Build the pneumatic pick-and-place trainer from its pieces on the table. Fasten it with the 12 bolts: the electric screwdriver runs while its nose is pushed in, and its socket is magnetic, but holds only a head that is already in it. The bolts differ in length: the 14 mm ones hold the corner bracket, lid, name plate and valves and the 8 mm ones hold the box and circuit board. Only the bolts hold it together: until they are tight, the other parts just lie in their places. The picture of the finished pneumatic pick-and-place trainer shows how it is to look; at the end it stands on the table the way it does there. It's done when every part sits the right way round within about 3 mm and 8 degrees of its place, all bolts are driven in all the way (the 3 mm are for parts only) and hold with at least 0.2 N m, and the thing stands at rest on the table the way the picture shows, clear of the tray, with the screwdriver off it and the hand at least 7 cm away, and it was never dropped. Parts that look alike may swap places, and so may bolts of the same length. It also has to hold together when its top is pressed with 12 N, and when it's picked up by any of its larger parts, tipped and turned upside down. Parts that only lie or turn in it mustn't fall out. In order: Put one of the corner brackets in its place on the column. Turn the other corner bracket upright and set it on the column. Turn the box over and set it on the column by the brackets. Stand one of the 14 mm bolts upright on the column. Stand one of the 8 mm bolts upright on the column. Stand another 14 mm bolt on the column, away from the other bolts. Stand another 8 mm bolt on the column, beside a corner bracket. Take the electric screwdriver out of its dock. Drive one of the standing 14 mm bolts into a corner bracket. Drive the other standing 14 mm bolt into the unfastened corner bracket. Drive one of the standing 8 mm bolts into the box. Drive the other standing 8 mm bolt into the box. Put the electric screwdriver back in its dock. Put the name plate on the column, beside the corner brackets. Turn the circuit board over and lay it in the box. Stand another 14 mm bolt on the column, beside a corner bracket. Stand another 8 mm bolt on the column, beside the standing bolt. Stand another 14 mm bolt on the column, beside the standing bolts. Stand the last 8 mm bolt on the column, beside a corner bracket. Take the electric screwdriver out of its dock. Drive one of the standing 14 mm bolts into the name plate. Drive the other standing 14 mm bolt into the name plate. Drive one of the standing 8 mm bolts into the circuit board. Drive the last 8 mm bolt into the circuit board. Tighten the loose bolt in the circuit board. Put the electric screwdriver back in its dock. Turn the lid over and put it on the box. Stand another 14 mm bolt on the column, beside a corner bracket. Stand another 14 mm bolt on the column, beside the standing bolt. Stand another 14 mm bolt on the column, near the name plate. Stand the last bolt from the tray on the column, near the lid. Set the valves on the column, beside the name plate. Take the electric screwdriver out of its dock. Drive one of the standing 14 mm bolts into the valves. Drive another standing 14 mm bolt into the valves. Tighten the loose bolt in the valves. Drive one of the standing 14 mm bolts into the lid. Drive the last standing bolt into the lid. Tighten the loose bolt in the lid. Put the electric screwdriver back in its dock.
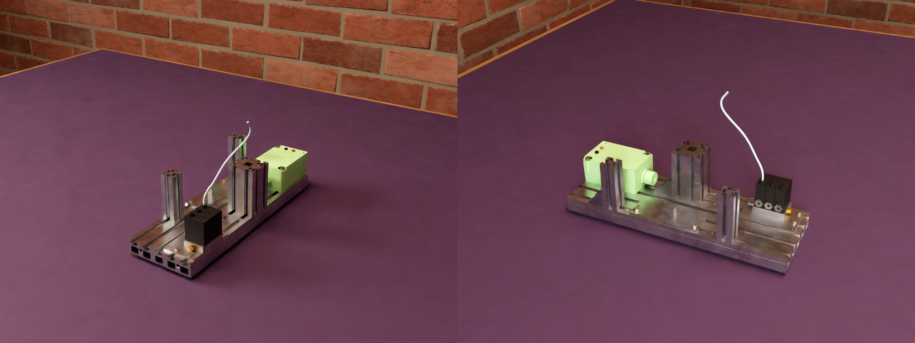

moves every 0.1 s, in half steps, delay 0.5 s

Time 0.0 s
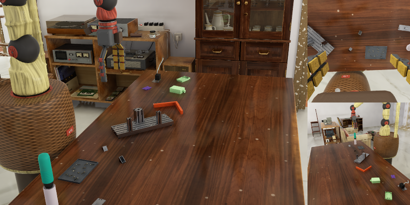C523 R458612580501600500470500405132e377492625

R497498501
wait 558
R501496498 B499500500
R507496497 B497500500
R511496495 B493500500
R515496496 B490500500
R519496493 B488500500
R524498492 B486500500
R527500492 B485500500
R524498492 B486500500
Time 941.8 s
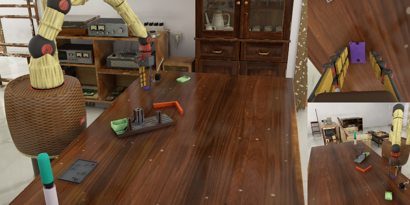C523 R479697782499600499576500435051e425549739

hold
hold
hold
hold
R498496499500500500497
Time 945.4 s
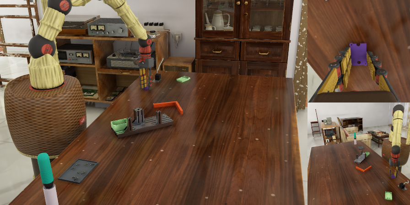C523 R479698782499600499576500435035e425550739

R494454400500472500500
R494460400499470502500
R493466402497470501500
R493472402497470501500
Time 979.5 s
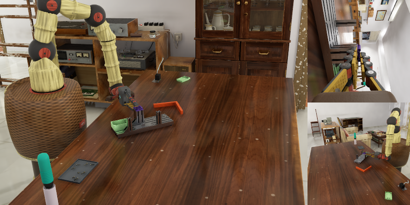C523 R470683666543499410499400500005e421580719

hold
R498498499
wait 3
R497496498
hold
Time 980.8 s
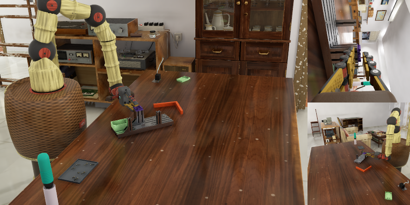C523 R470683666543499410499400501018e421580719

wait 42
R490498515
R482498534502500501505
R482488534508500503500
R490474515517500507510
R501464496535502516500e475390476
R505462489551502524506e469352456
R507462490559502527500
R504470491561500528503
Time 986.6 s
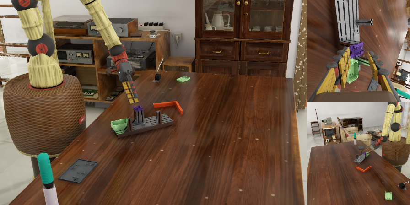C523 R469670668527578444533438429041e397529696

R503488481543502521500e538492453
R506492480541500518500
R511500476530498513500
R510512478519498508500
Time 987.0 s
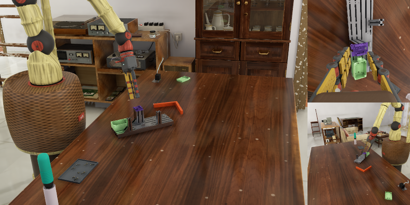C523 R471665666515595471539468414041e397517686

R506520487
R501518496
R496510499
hold
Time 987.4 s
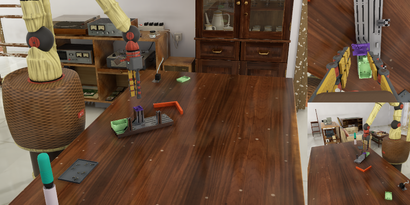C523 R474664661502600499541498409041e404516677

hold
hold
hold
hold
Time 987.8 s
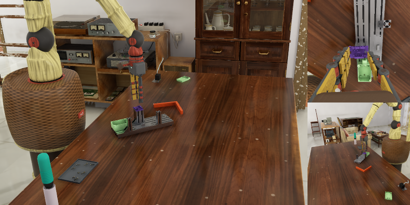C523 R474667660501600501542500409041e408519675

hold
hold
hold
hold
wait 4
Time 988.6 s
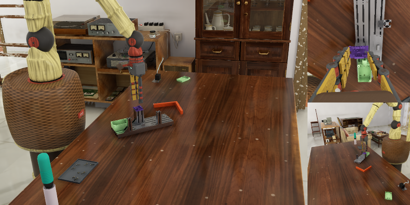C523 R474667660501600501542500409041e408519675

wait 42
R498500499
R500512500
R500522500
R496530499499500502500
R496526499
R497514498
hold
R497496498
hold
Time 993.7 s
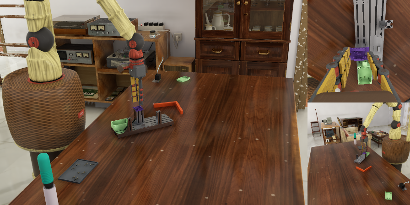C523 R474673660500600500542500409041e411521674

hold
hold
hold
hold
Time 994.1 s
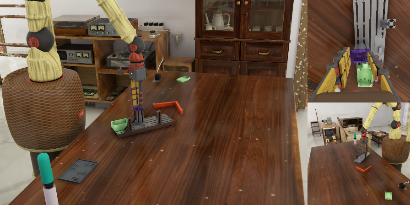C523 R474674660501600500541500409041e412522674

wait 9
R498498499
R497502501
R497504501
R496506499
R498504499
R497502498
R499500497
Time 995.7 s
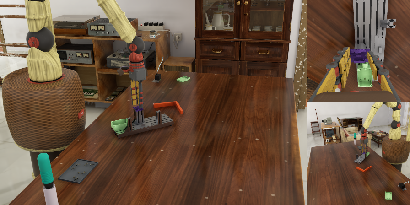C523 R474675660500600500541500409041e412523674

hold
R498500499
R498502499
R498496499
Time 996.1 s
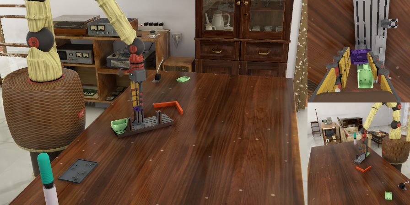C523 R474676660500600500541500409041e413523674

hold
hold
hold
hold
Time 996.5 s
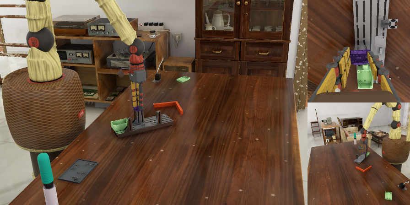C523 R474676660501600500541500409041e413524674

hold
hold
hold
hold
hold
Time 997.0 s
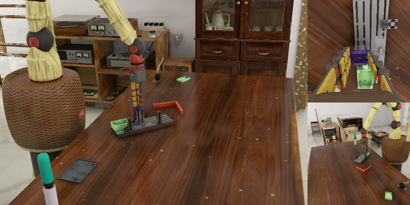C523 R474676660500600500541500409041e413524674

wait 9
R496498499
hold
R496496499
R497496498
hold
hold
hold
hold
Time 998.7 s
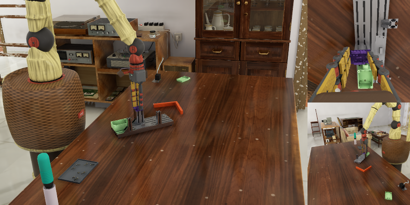C523 R474676660500600500541500409041e413523674

hold
hold
hold
hold
hold
hold
hold
hold
hold
hold
hold
hold
hold
hold
R497498498
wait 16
R498496499501500498493
hold
hold
hold
hold
R498498499500500500497
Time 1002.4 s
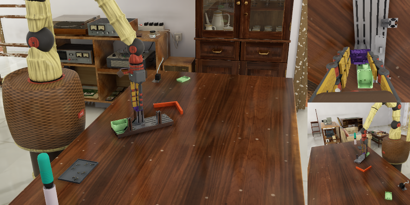C523 R474676660501600500541500409041e413523674

hold
hold
R498498499500500500496
R498498499500500500509
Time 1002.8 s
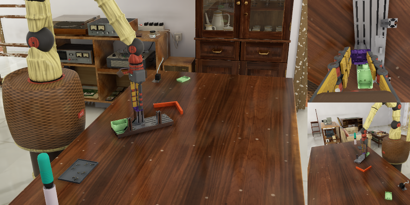C523 R474676660501600500541500409034e412523674

R498498499500500500490
hold
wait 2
R497498498500500500509
hold
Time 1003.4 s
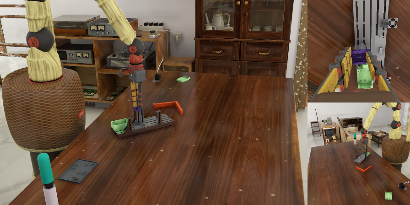C523 R474676660501600500541500409034e413523674

R497498498500500500490
hold
R498498499500500500509
hold
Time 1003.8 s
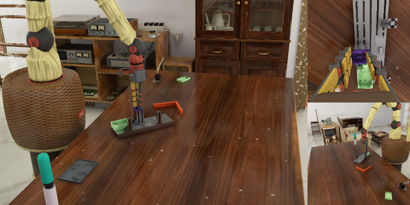C523 R474676660501600500541500409034e413523674

hold
hold
R497498501500500500490
R497498501500500500509
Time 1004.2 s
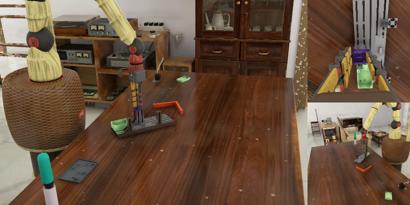C523 R474676660501600500541500409034e413523674

hold
R497498498
hold
hold
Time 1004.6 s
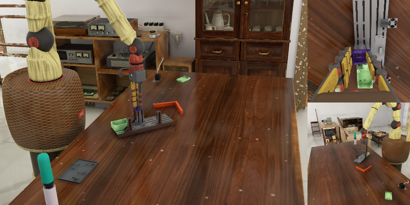C523 R474676660501600500541500409034e413523674

hold
hold
hold
hold
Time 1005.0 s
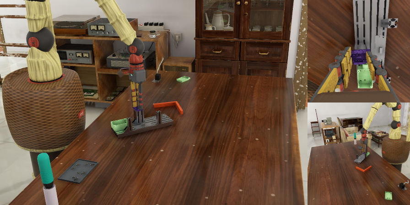C523 R474676660501600500542500409034e413523674

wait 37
R498486499
R496466499
R497452498
R496450499
R498464499
R498482499
hold
hold
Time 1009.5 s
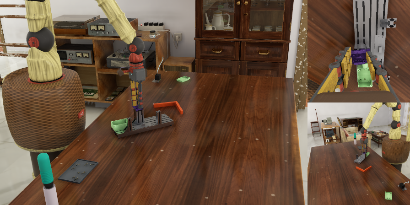C523 R474671660501600500542500409034e409520674

hold
hold
hold
hold
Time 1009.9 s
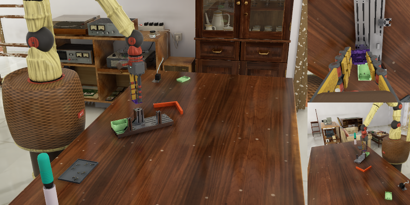C523 R474667660500600500542500409034e407518675

hold
B500503500
B500509500
B500518500
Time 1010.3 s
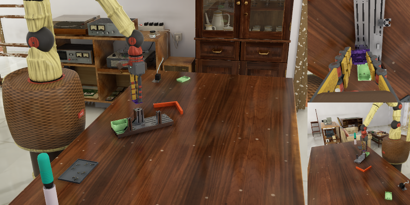C523 R474667660500600500542500409034e407518675

B501528500
B501538500
B501546501
B501553501
B501559501
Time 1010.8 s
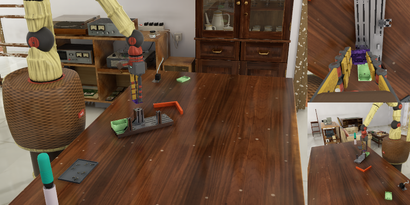C523 R474667663501600501542500409034e408518678

B501564501
B502567501
B502569500
B501569500
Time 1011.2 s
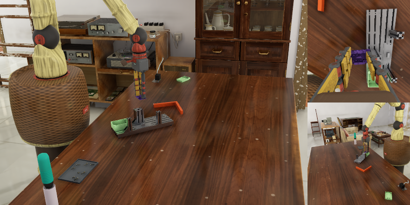C523 R480667681500600500542500409034e414518696

B501568501
B501565501
B501561501
B501556501
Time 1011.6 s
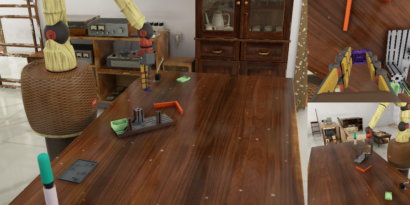C523 R487667703501600500542500409034e421518722

B501549501
B501541500
B501532500
B501523500
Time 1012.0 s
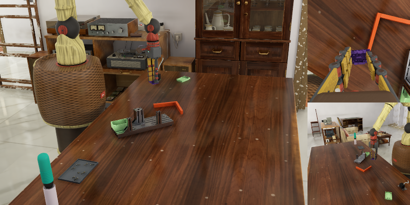C523 R495667733500600500542500409034e429518747

B500513500
hold
hold
R498496499501500498500
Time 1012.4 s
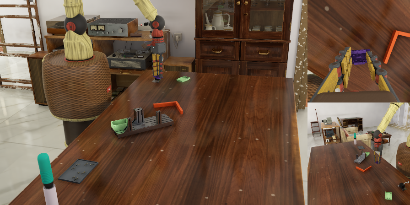C523 R501667750500600500542500409034e434518764

R499498502
hold
hold
hold
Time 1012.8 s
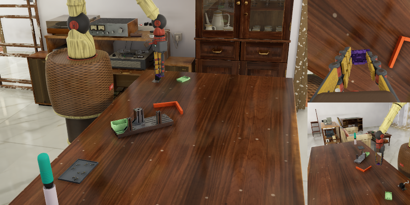C523 R501667753500600500542500409034e435518767

hold
hold
hold
hold
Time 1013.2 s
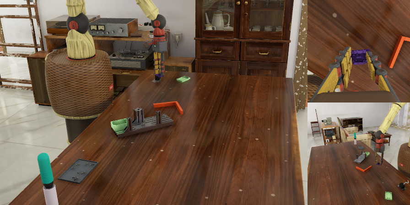C523 R501667753501600500542500409034e435518767

hold
hold
hold
hold
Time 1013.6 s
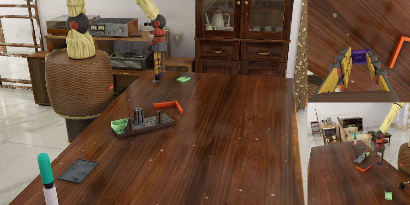C523 R501667753501600500542500409034e435518767

hold
R496496495500502500500
R491492482500508500500
R481488463500516500500
R470482437500526500500
R459480417500534500500
R453478404500540500500
R451480400499544502500
R453486397497544501500
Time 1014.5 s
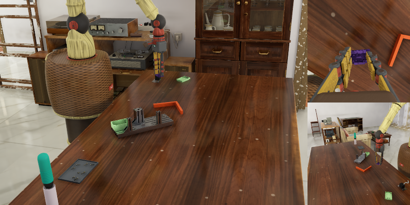C523 R499665748501600501535500406034e433518766

R452492399497544501500
R449492399497544501500
R449488399499544502500
R451490400499544502500
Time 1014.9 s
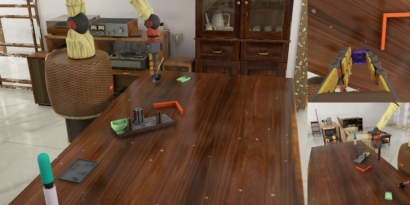C523 R492662731502600501511501401034e428515759

R452494399499544502500
R455498401496544502500
R457500402496544502500
R457504402497544501500
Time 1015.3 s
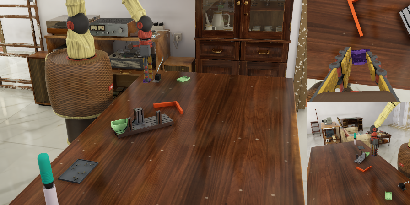C523 R482660708502600501476501403034e423515751

R455508401499544502500
R452512401499544502500
R451518403497542501500
R453526404497544501500
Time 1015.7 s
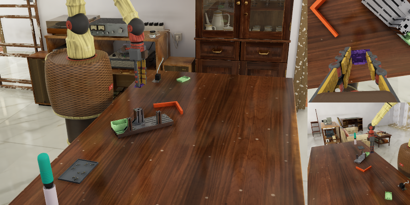C523 R474660689501600500450501413034e421517742

R455532405497544501500
R460544409497540501500
R464554416497534501500
R469562431497520501500
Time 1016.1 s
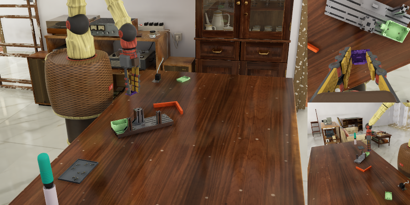C523 R465663668501600500426501433034e420522729

R475562447
R486552474
R496538495
R499518504
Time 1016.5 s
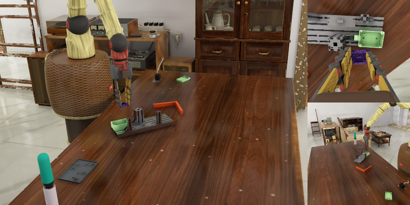C523 R457672649501600500410501456034e419531715

hold
hold
hold
hold
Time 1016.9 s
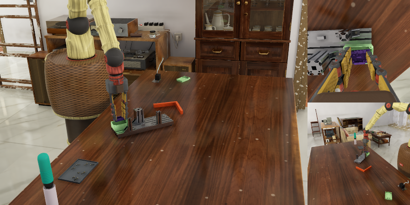C523 R454684641501600499409500459034e420540708

hold
hold
hold
hold
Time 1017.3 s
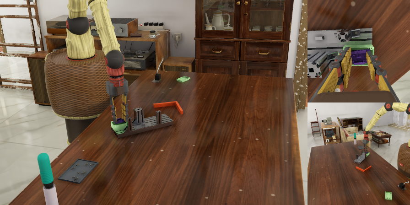C523 R454685642501600499409500459034e420540708

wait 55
R498496503500502500500
R496498507500504500500
R493498507498504499500
hold
R497496505
hold
hold
